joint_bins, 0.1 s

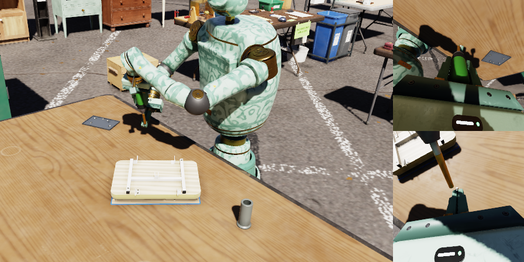R joints 29 40 -51 126 47 -64 -148, 432 -64 81, 48 57 -67, 76 -64 0, 2. L joints 80 13 -62 86 133 -125 -18, 468 -6 220, -24 -28 -93, 74 -67 1, 33. Torso joints 293. Base. Camera 963 1350 849, -43 -77 -47, -89 46 6

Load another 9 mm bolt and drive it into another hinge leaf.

128 128 128 128 128 128 128 0 127 127 129 126 127 128 125 54 128 128 128 128
